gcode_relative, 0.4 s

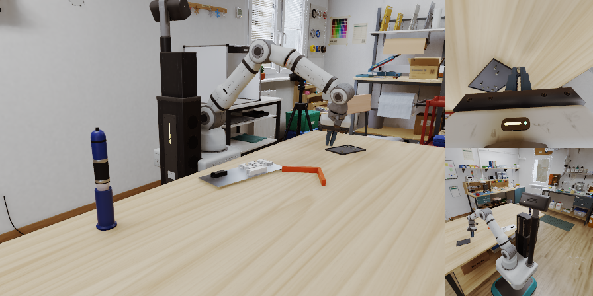R 175 -547 810, 26 26 -93, -51 85 10, 6. Base. Camera -1168 -1084 1147, 75 62 -25, 64 -77 0

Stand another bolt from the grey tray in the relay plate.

G91 G1 X-83.3 Y35.0 Z2.2 A-2.6 B6.6 C-11.1 S0.3
